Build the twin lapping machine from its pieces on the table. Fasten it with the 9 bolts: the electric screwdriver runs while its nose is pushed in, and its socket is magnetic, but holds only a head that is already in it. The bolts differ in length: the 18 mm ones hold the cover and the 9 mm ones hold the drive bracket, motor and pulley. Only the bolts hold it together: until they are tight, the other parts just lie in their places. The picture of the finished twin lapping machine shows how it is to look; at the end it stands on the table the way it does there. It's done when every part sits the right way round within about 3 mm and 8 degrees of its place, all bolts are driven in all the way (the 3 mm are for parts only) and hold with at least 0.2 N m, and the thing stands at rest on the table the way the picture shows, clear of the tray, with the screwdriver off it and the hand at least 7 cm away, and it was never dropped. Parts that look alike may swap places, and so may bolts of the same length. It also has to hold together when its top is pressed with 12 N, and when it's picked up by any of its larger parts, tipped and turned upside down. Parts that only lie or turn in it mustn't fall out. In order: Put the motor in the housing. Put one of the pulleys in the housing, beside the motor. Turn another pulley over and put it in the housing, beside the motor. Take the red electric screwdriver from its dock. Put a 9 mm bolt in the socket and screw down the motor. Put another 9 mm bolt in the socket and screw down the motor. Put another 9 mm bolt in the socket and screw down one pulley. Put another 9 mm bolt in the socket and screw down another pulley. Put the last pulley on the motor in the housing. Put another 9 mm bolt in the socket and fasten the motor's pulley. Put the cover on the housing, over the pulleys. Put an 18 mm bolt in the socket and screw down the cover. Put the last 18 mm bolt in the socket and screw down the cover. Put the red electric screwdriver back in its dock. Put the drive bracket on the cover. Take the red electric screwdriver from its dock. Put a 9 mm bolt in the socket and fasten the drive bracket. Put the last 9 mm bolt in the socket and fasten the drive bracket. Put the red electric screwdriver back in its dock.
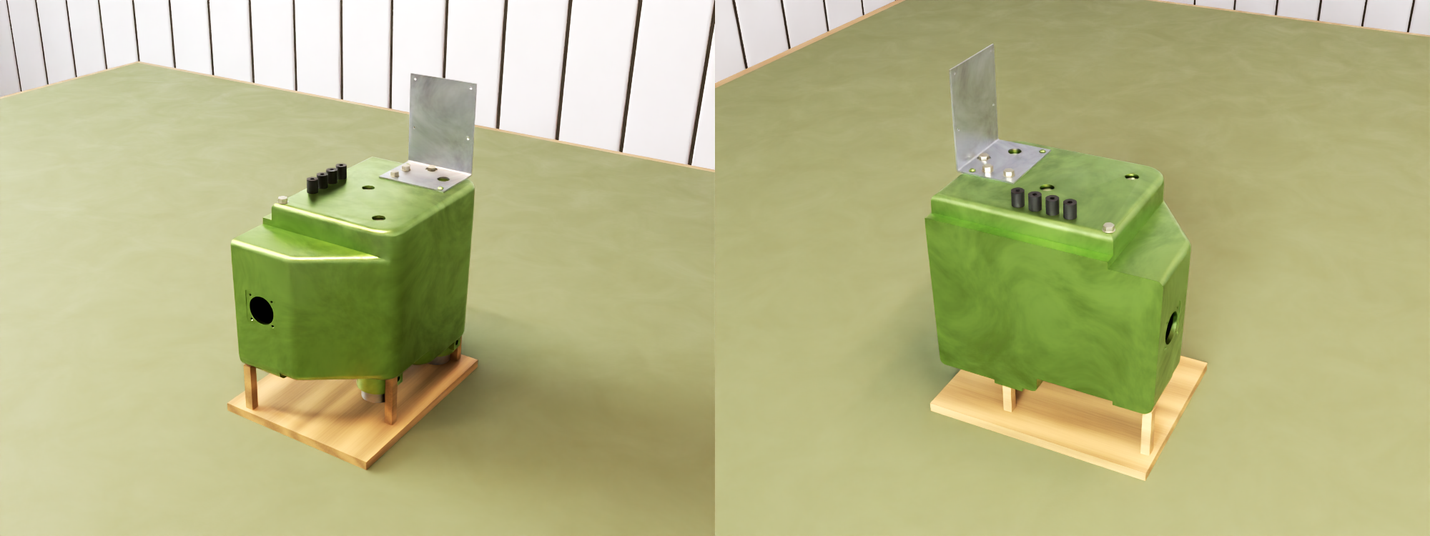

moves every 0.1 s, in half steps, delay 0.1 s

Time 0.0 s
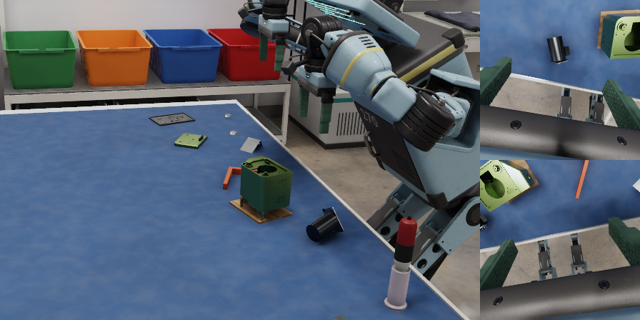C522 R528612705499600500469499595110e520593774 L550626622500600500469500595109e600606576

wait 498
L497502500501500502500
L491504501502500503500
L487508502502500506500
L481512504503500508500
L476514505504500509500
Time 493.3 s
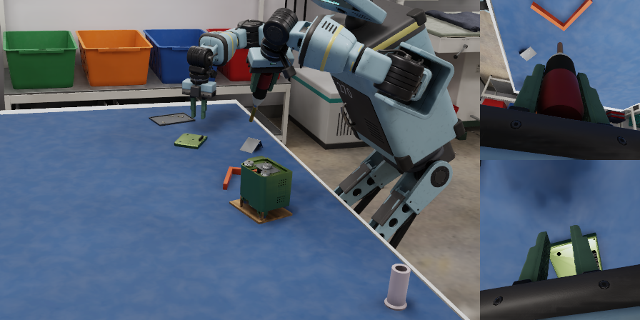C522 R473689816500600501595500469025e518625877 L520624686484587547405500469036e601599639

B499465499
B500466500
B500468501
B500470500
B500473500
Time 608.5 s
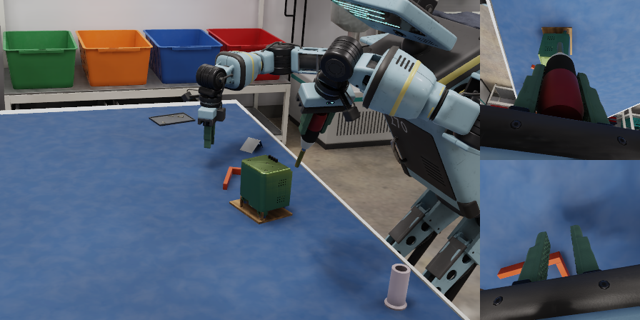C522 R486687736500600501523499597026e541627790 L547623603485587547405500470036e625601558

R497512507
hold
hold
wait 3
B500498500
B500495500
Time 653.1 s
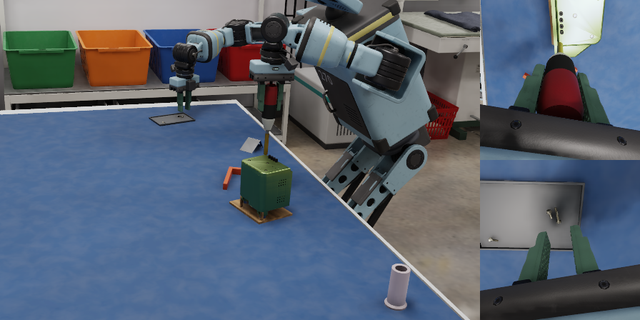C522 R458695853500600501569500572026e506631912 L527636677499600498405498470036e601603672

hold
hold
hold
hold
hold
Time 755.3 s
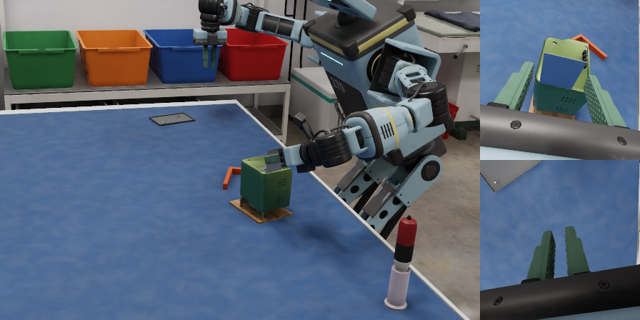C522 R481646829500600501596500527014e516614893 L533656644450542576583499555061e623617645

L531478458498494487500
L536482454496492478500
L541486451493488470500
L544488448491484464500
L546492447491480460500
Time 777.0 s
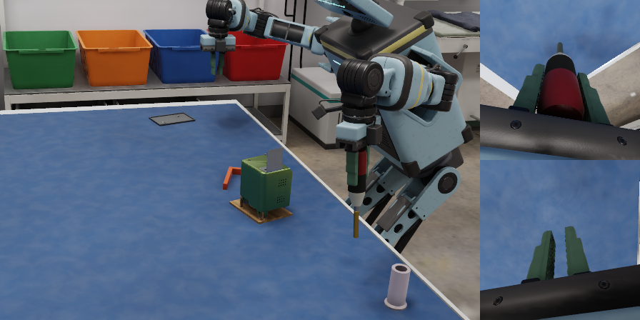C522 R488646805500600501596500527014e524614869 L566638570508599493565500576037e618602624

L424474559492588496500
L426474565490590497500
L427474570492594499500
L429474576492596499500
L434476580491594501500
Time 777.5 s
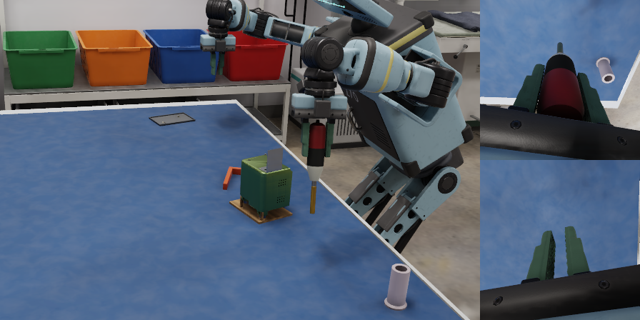C522 R489646805500600501596500527014e524614869 L546631588500598480600500499037e616600625

L438476582491592504500
L444478583492592506500
L450480585492590506500
L458480585495586506500e503496500
L462480584496582508500
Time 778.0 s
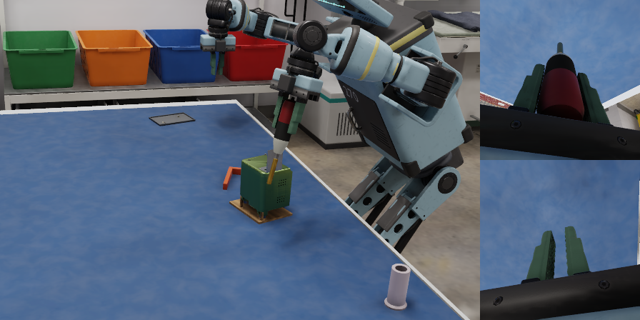C522 R488646805500600501596500527014e524614869 L530626611478596481562499422037e616599625

L466482583499580508500
L472484581499578508500
L478484580500574510500
L483486576501570509500
L487486574502566506500
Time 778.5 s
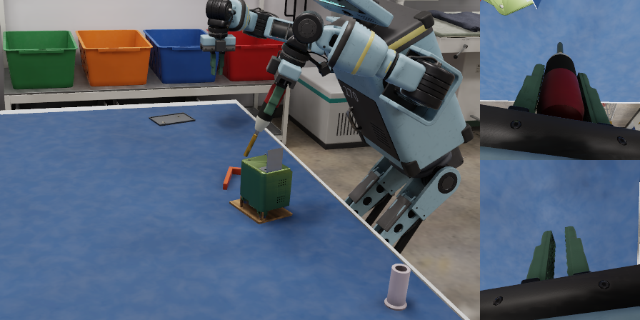C522 R488646805500600501596500527014e524614869 L523622634463593502492499400037e615599625

L491486573502562506500
L496486570505560506500
L498488566505556506500
L500490562504552505500
L502492558504550505500
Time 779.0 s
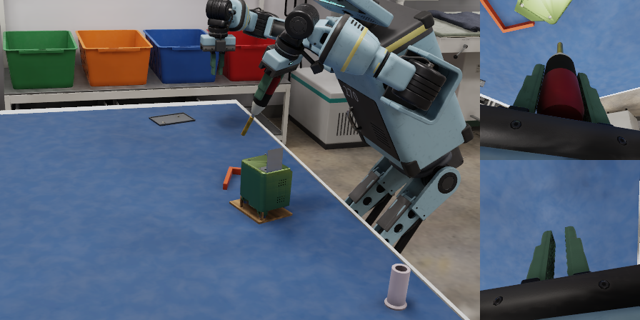C522 R489646805500600501596500527014e524614869 L521619653466591526439499421037e610600626

L506490553505548504500e483496507
L508492549504542502500
L507492544504538502500
L508492539504534502500
L508494531504528502500
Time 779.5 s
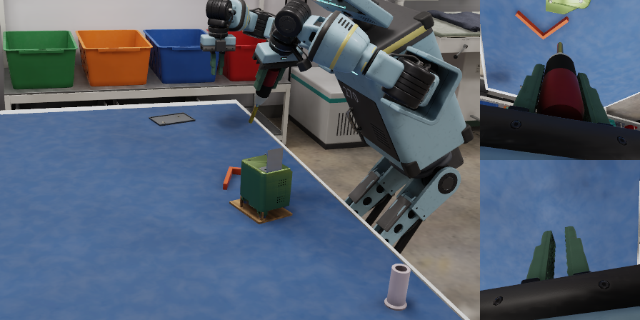C522 R489646805500600501596500527014e524614869 L523617667478589541412500453037e604600628

L507494527504524502500
L505494521503518500500
L503496515500512500500
L503498508500508500500
Le503494500
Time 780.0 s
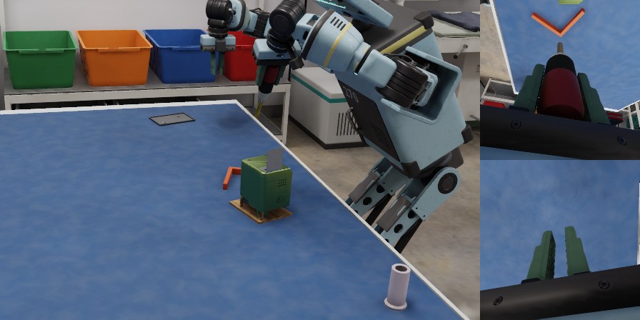C522 R488646805500600501596500527014e524614869 L524616673485588546405499470037e600600630

L500498500
hold
hold
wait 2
L502506499
L502514499
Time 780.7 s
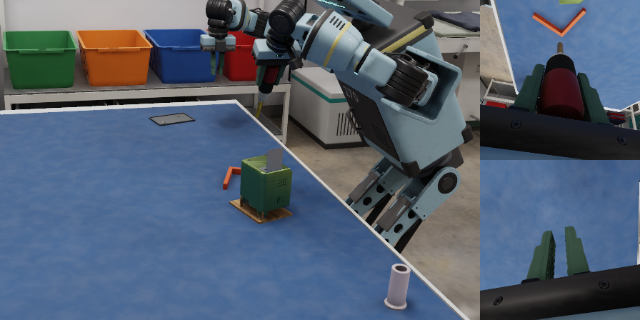C522 R488646805500600501596500527014e524614869 L524616673485588546404500471037e600599630

L500522497503500500500
L502526499
L501524502
L501516502
L500508500
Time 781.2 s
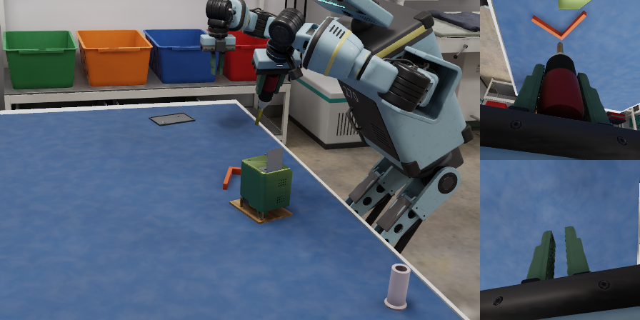C522 R488646805500600501596500527014e524614869 L525623673485587547404500471037e602603628

L500502500500498500500
hold
hold
L502496499
R500500500500502500500
R498504501500508500500e501490502
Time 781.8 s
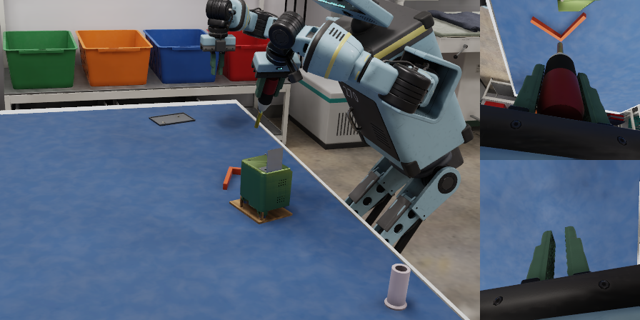C522 R488646805500600501596500527014e524614869 L525624673485587547405500470037e602603628

R496510501500518500500
R491518501500536500500e501494502
R487528499500552500500
R483536500500564500500
R481542501500572500500
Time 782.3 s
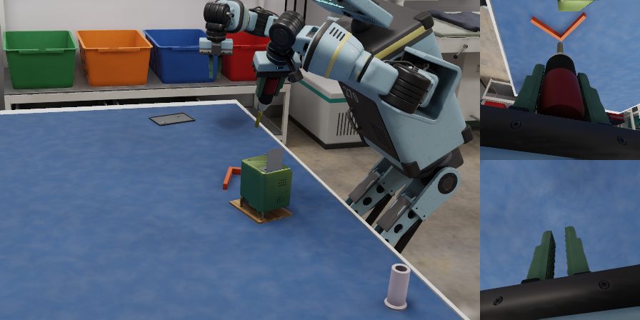C522 R487650805500600501600500501014e524613869 L525624673485587547405500470037e602603628

R481542501501576502500
R481542501501576502500
R482544503501574502500
R484542502498574501500e500510500
R484542502498576501500
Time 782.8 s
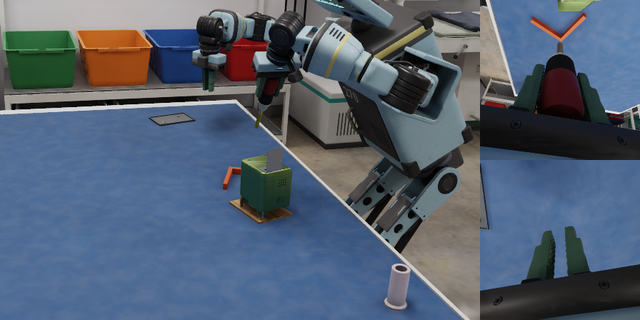C522 R482662805500600502576501435014e523618868 L525624673485587547405500470037e602603628

R482540503501576502500
R482544503500574500500
R482542503498574501496
R484542502500576500500
R483540500501576502500
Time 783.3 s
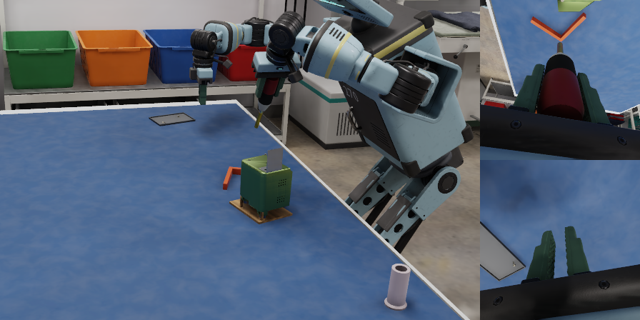C522 R477673806501600501521501402014e523622868 L525624673485587547405500470037e602603628

R483540500501574502500e497510492
R483540500500572500500
R486536501498566501500
R488532501498556501500
R491522501500538500500
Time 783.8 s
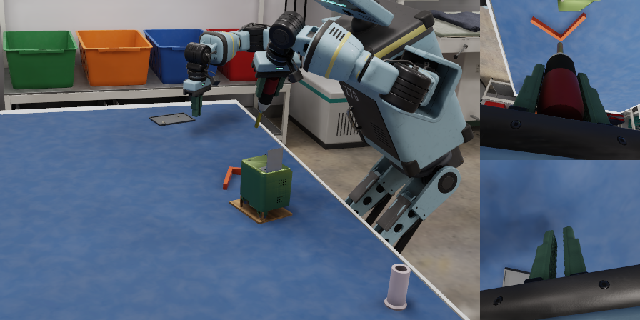C522 R473684806500600501452501412010e522626865 L525624673485587547405500470037e602603628

R493512500500522500500
R497506500500510500500
hold
hold
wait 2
B500498500
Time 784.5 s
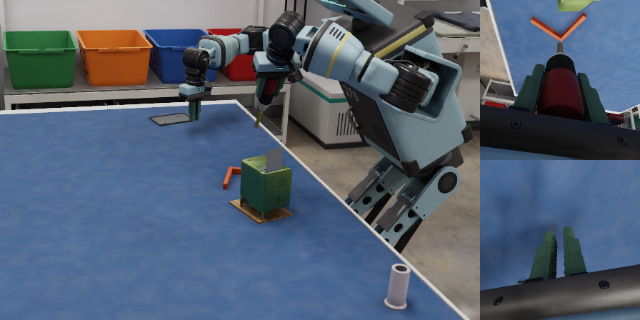C522 R471689806500600500431500427010e521628864 L525624673485587547405500470037e602603628

B500494500
B500489500
B500483500
B500478500
B500474500
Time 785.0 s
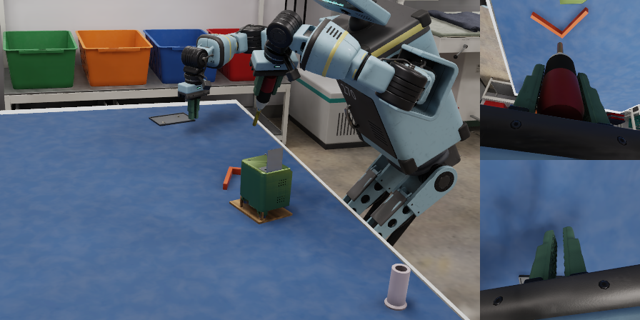C522 R469689811500600500431500427010e520628868 L523624678485587547405500470037e601603633

B500471500
B500468500
B500466501
B500465501
B500465500
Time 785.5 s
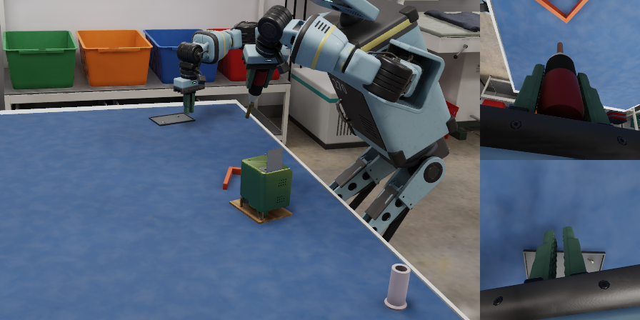C522 R464689828500600500431500427010e515628884 L518624695485587547405500470037e596603648

B500466500
B500468500
B500470500
B500474500
B500478500
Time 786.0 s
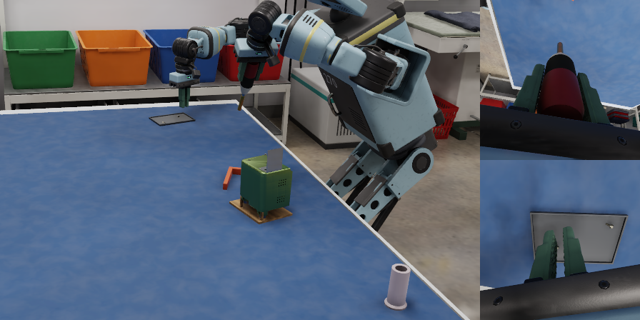C522 R459689845500600500431500427010e509628902 L512624712485587547405500470037e591603666

B500483500
B500488500
B500494500
hold
hold
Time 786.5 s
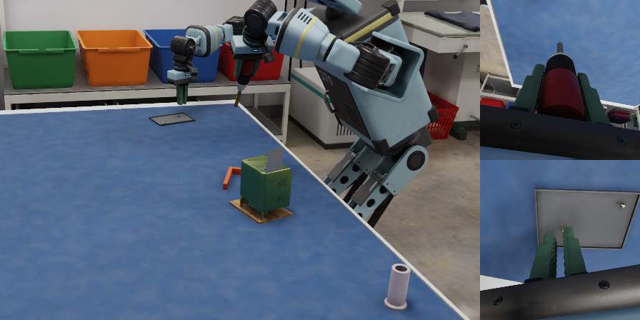C522 R457689852500600500431500427010e507628910 L510624719485587546405500470037e588603674

hold
hold
hold
hold
hold
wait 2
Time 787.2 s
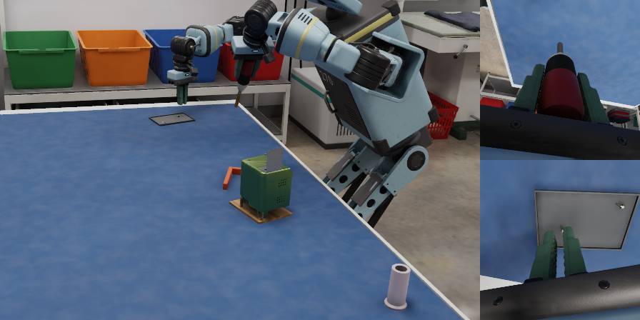C522 R457689852500600500431500427010e507628910 L510624719485587547405500470037e588603674

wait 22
R498504501 L500500503
R496508505 L499502508
R495516506 L497506512
R493522507 L496508515
R495522504 L497510512
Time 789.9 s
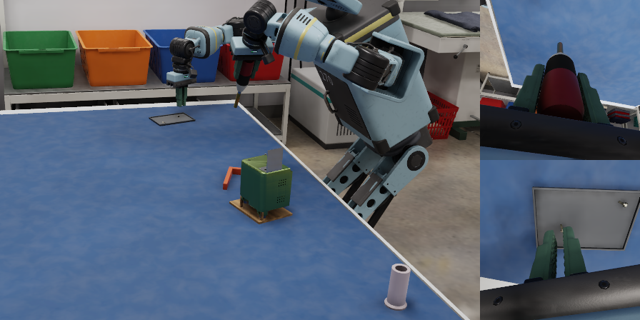C522 R456691853500600500431500427010e507629910 L510625721485587547405500470037e588603674

R498518501 L497508510
R500510500 L499504506
hold
R498500501 L500498500500500500500
hold
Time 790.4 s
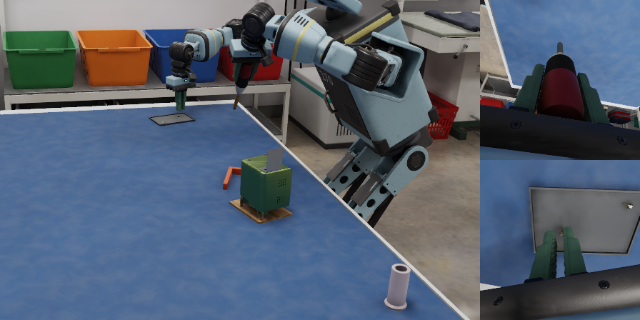C522 R455695853500600500431500427010e507631909 L509627723485587547405500470037e587604674

R500500500
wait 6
R501502502500500500503
R501508502500500500503
R501514502500500500503
R500518500500500500496
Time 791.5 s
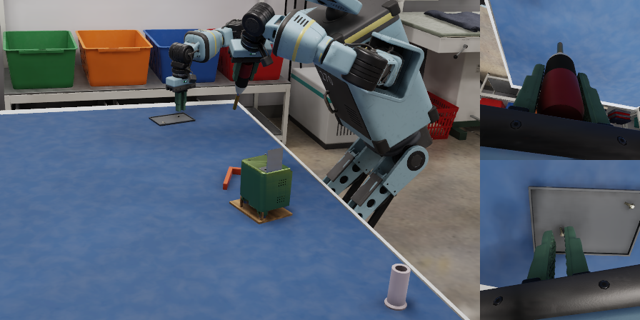C522 R455696853500600500431500427013e507631909 L509627723485587546405500470037e587604674

R500520500
R500518500
R500512500
hold
hold
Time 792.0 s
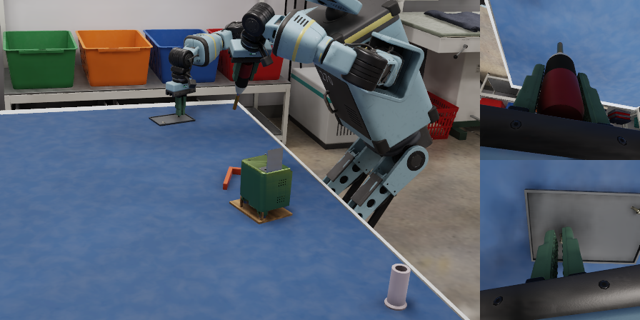C522 R455700853500600500432500427008e507633909 L509627723485587546405500470037e587604674

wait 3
R498502501
R498504501
R501506502
R503508500
R503510500
R500510500
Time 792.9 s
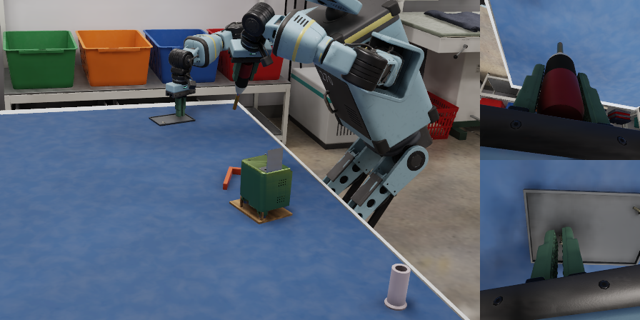C522 R455701853500600500431500427008e507633909 L509627723485587546405500470037e587604674

R500508500
R500506500
hold
R500500500
hold
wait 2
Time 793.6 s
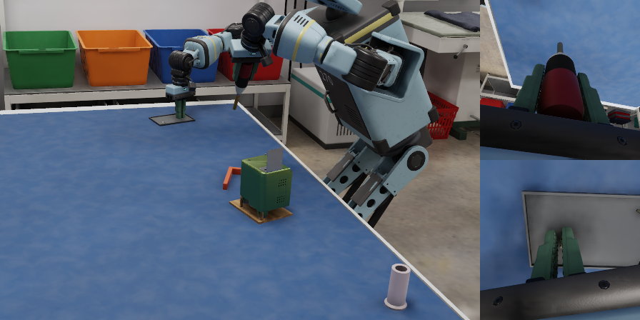C522 R455703853500600500431500427008e507634908 L509627723485587546405500470037e587604674

hold
hold
R500500500500500500497
hold
hold
R503500500500500500497
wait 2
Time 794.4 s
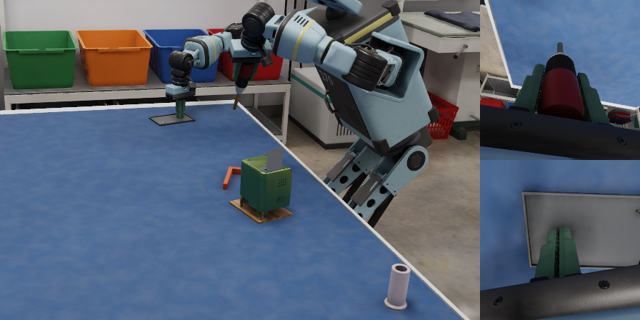C522 R456703853500600500432500427002e507634908 L509627723485587546405500470037e587604674

R498500501500500500504
hold
R500500500
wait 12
R500494500
R500486497500498500500
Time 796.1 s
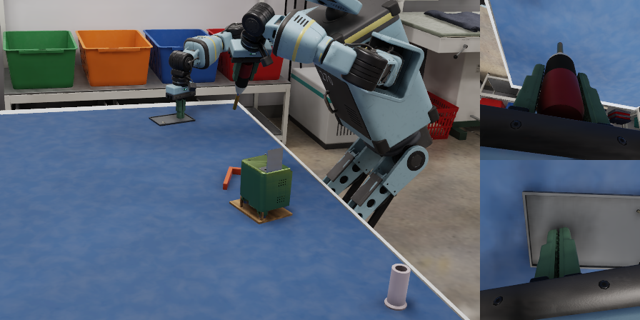C522 R456703853500600500432500427002e507634908 L509627723485587546405500470037e587604674

R503474493500494500500
R507466485497488500500
R514464468492478499500
R523466449488464497500
R530470432483452497500
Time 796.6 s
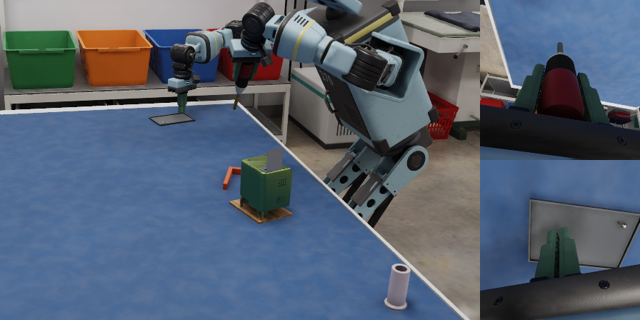C522 R458695848501600496442498418002e507632909 L509627723485587546405500470037e587604674

R535472418480444500500
R538474413477440502500
R540474412476440505500
R541474414476440508500
R540474415474440509500e490500473
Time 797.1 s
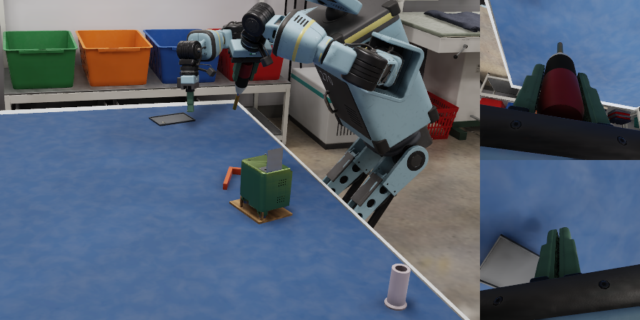C522 R467687825506598479494479402002e504632903 L509627723485587546405500470037e587604674

R537474414475442510500
R536472413475442513500
R538472413472442515500
R538470416471444518500
R538472416472446520500
